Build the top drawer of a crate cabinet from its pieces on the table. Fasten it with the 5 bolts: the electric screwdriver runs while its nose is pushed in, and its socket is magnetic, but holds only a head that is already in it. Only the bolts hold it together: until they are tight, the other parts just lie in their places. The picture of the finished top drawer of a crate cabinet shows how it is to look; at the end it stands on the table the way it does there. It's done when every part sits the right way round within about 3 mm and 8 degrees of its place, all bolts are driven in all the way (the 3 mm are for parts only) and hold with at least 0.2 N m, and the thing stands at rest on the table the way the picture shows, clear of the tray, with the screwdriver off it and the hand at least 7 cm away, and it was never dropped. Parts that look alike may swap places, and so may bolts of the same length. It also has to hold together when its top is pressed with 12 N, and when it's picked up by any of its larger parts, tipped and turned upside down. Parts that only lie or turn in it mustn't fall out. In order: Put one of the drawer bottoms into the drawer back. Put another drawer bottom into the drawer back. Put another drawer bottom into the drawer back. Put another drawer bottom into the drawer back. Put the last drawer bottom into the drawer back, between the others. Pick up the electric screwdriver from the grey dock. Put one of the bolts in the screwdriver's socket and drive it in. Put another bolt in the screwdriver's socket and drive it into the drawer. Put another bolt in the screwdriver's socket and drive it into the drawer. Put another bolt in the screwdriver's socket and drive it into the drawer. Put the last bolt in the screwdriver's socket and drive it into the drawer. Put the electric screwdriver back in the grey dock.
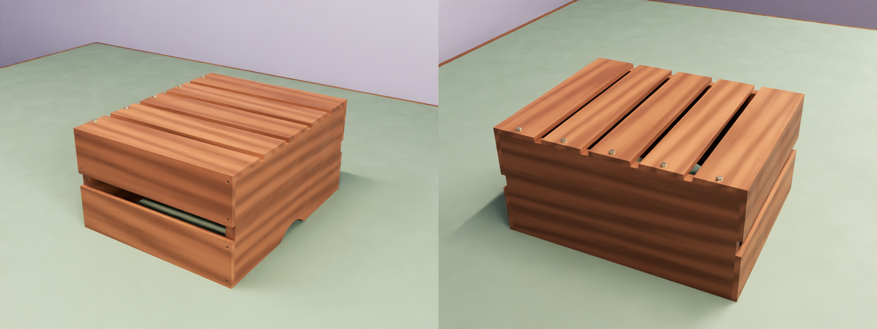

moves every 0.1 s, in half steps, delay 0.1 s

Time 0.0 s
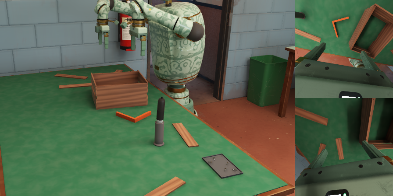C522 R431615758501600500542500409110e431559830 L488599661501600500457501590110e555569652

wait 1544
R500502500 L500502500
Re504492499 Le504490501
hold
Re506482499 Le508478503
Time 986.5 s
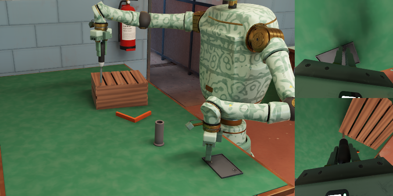C522 R442605668500600500558500582031e494567718 L564676543501600500525500597011e635615534

R537462469 L517518497
R551476457 L510514498
R567486446 L504508499
R579492435 L504508499500502500497
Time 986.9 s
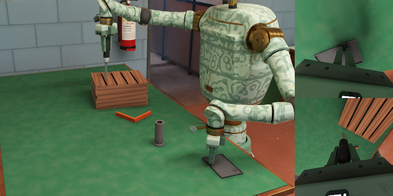C522 R451598661499600500558500582031e494562717 L567678542500600500526500596011e638614535

R584496430
R584498430 L504508503500500498497
R581500434
R581500434
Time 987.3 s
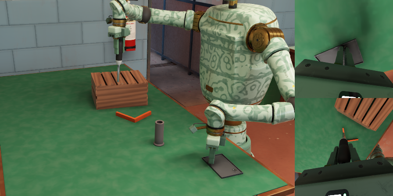C522 R468597647499600500558500582031e493560714 L567678541500600499527501596006e638614535

R581498434
R581498434
R581496434
R581498434
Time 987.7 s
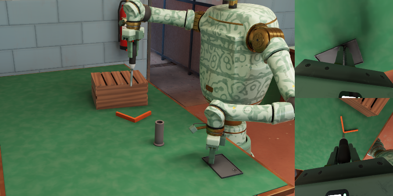C522 R485598633500600500558500582031e493557706 L567678541500600499527501596006e638614535

R577496433
R575498435e506494434
R577500435
R579502435
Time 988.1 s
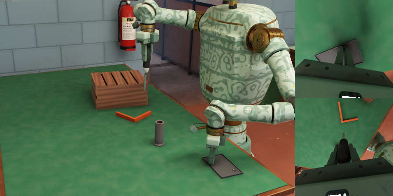C522 R500598621500600501558500582031e494554693 L567678541500600499527501596006e638614535

R579500435
R579498435
R579498435
R581498434
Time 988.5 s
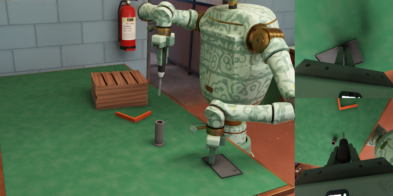C522 R519598606500600501558500582031e498551677 L567678541500600499527501596006e638615534

R579498431
R577500433
R568498440
R558496450e539504445
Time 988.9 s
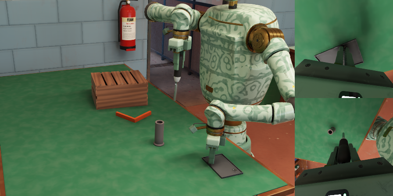C522 R535599592500600501558499582031e507549661 L567678541500600499527501596006e638615534

R542496464
R528498478
R512498490
hold
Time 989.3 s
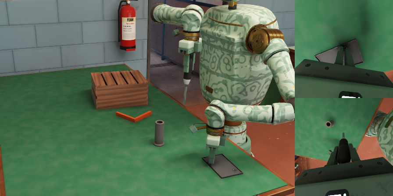C522 R543598585500600501558500582031e514549652 L567678541500600499527501596006e638615534

R500498500
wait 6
L506506503
L509504505
L515504508
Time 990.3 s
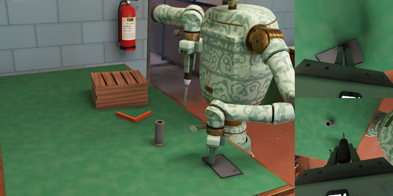C522 R543598585500600500558500582031e514549651 L567678541500600499527501596006e638615534

L521504511
L519504509
L515504506
L509506505
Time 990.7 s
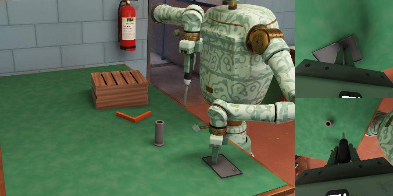C522 R544598585500600500558500582031e514549651 L570678543500600499527501596006e641614534

hold
hold
L504506503500500500505
hold
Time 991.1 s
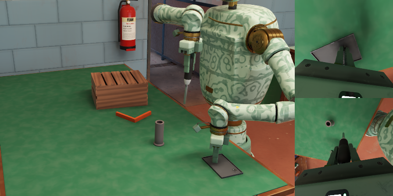C522 R543598585500600500558500582031e514549651 L571678543500600499527501596008e641613534

L498502502
L487498504
L479496507
L481498505
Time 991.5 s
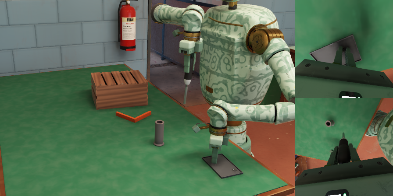C522 R544598585500600500558500582031e514549651 L569679544500600499527501596011e641614534

L487500504
L495502503
L498502502
hold
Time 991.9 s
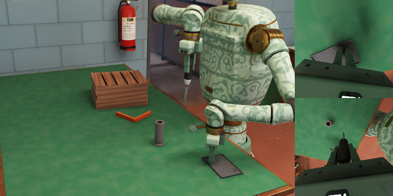C522 R544598585500600500558500582031e514549651 L567679545501600499527501596011e638616535

hold
L500502500500500500497
L500502500500500500506
L500502500500500500497
hold
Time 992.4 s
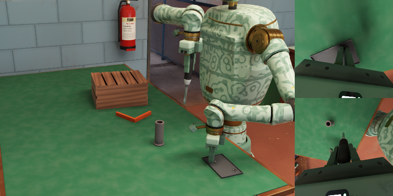C522 R543598585500600500558500582031e514549651 L567679545501600499527500596007e638616535

hold
hold
hold
hold
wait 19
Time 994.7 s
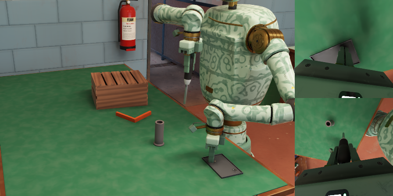C522 R543598585500600500558500582031e514549651 L567679545501600499527500596002e638616535

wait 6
L500498500
L500492500
L500482500
L500474500
L497468504504494501500
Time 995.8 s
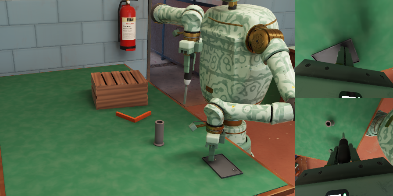C522 R543598585500600500558500582031e514549651 L567677545501600499527500596002e638615534

L493464509510484504500
L487466516519472505500
L480470523529460507500
L475474529538446506500e506500503
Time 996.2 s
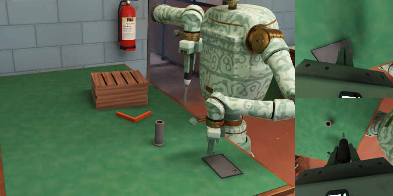C522 R543598585500600500558500582031e514549651 L565671546498600507516494599002e638612532

L472474534544438505500
L474474538549438499500
L476472539553438496500
L478472539554440490500e511508508
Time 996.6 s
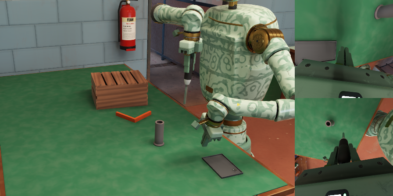C522 R543598585500600500558500582031e514549651 L559664554485592537470460587002e639612532

L477472541557444486500
L477470541559448483500
L478468537560450479500
L480468537561454475500
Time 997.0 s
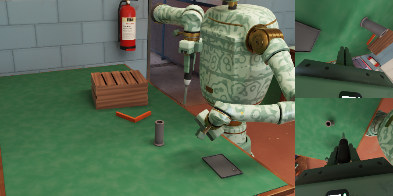C522 R543598585500600500558500582031e514549651 L554659561475575561439439550002e641613534

L480468539563458471500
L480468539566464468500e496522516
L480468537566468466500
L482468538566474464500
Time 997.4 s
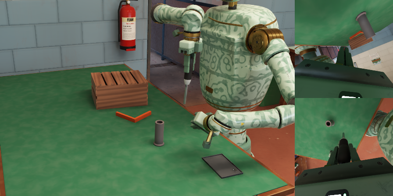C522 R543598585500600500558500582031e514549651 L549652570464544582416446493002e641616536

L482466536567478462500
L481468533564484463500
L480470535557490468500
L482476540544494476500e486530528
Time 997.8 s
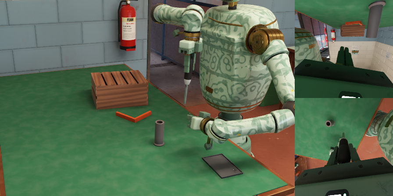C522 R543598585500600500558500582031e514549651 L545645577459513590409482462002e638620538

L482484540529496482500e489534535
L482490538516498490500
L482496536507500497500
L488500526
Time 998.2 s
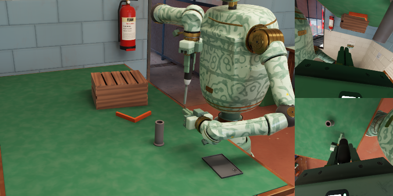C522 R543598585500600500558500582031e514549651 L541642585458500591409500458002e635626544

L493500519
L496500510
hold
hold
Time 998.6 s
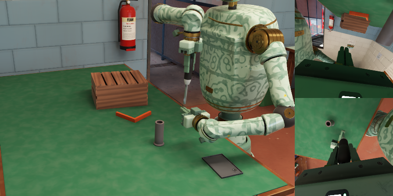C522 R543598585500600500558500582031e514549651 L539642589458499591409500458002e633628546

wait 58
R500498502
R497500504
R495504507
R495506509
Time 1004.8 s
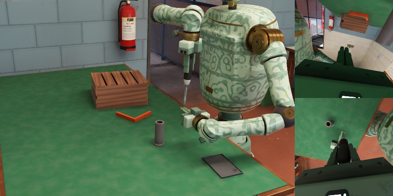C522 R543599585500600500558500582031e514549652 L539642589458500591409500458002e633628546

R495506507 L500498502
R495506503
R500506502
R502506502 L502498500
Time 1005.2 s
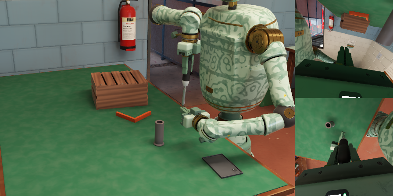C522 R542601586500600500558500582031e512551653 L539642589458500591409500458002e633628546

R502506502
R500508500
R500510500
R500512500
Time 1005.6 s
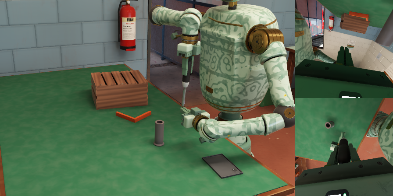C522 R542602586500600500558500582031e512551653 L539642589458500591409500458002e633628546

R502514502
R500514502
R502512500
R502512500
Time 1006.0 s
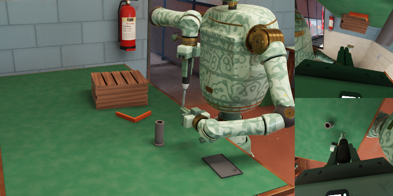C522 R542604586500600501558500582031e512553653 L539643589458500591409500458002e633628546

R502510502
L500494502502500500506
R500504502 L500494502502498500506
R500500500
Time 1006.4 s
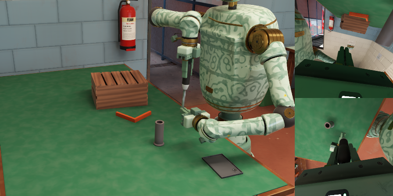C522 R542604586500600500558500582031e512553653 L539643589458500591409500458003e633628546

R502496500
R502496500
R504498503
hold
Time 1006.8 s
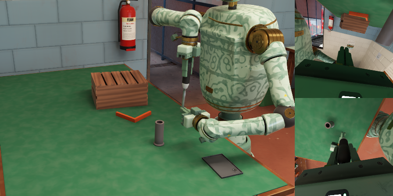C522 R542603586500600500558500582031e512552653 L539642589457500590410500457002e634628546

hold
hold
hold
hold
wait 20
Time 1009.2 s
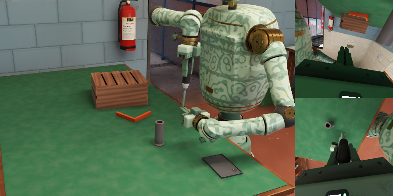C522 R542603586499600500558500582031e512552653 L539642589457500590410500457002e634628546

hold
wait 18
L500498500502500500514
L500498500502500500509
R498500500
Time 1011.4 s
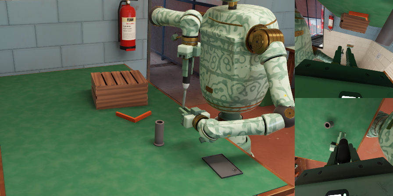C522 R542603586500600500558500582031e512552653 L539642589457500590410500457016e634628546

R500500500500500500500
hold
hold
R500496500 L502498498
R500494500 L503498494
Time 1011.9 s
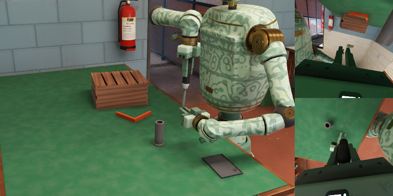C522 R542603586500600501558499582031e512552653 L539642589457499590410500457011e634628546

R502486502 L508500487
R502478502 L512500478
R497472506 L515502470495502505500
R492472515 L517502466488502514500
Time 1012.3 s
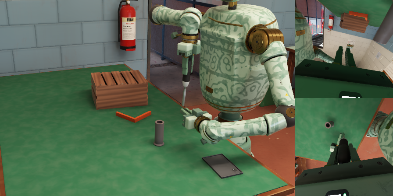C522 R542600586500600501558499582031e512551653 L541642585457499590410500457011e635627545

R479476531 L518506464476502527500
R470482550 L520510463464504539500e514494498
R462488565 L522512465452508551500
R454494578 L522514465444512562500
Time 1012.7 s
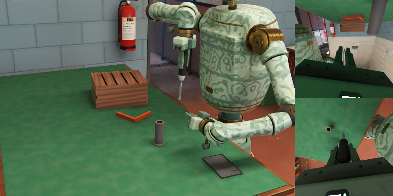C522 R537596594500600500558500582031e508548659 L545644577459509591412471463011e637625543

R448500585 L520516465441516568500
R446502589e458512591 L519518467439520567500
R446500591 L521520467439524566500e507506509
R446498591 L522518465442530564500
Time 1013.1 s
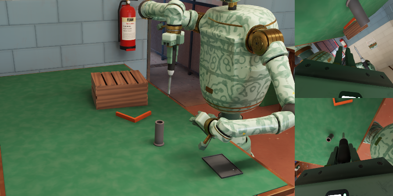C522 R526597612500600500558500582031e499548677 L549648570461529587437423497011e640625543

R448496589 L522516463442534562500
R450500589 L524520463442538560500e503508509
R448498589 L524518463442542560500
R447498591 L524516465442546558500
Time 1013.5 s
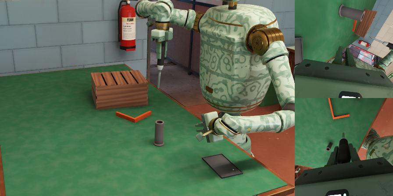C522 R515596630500600500558500582031e494550697 L554652561464548580482412545011e641625545

R447498591e505520598 L526514464445550556500
R448498589 L526514464445554552500e498508510
R448500589 L526516464448556551500
R446500587 L526516464448560547500
